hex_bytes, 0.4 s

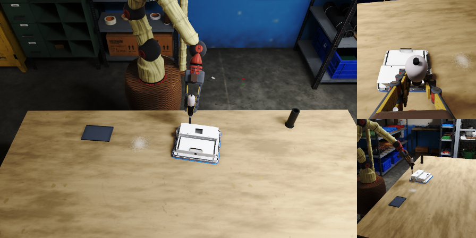R 60 970 930, -11 75 -65, -99 -2 14, 29. Base. Camera 1893, 0 75 66, 100 0 0

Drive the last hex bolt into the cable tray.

85780576C800800800FFF800800800
